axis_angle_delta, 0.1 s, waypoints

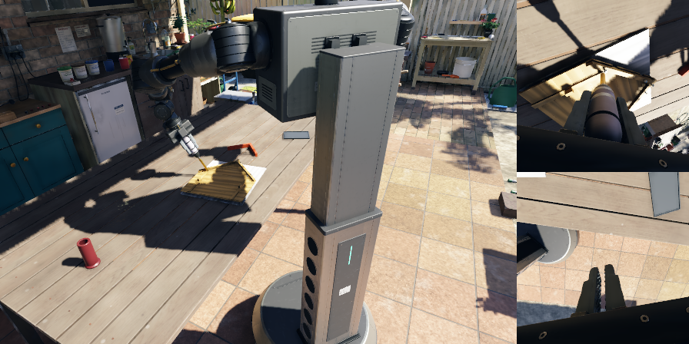R 470 -250 347, 0 0 -100, 87 -50 0, 7. L 543 331 144, -15 -40 -90, 24 -90 36, 32. Base. Camera -744 529 767, 80 -32 -51, -39 -92 -4

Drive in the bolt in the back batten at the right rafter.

right position: 0.0 0.0 0.0; gripper: 0.9
left position: 0.1 0.2 0.2; rotation: -0.84 0.55 -0.01 1.1; gripper: 0.0
base: 0.0 0.0 0.0
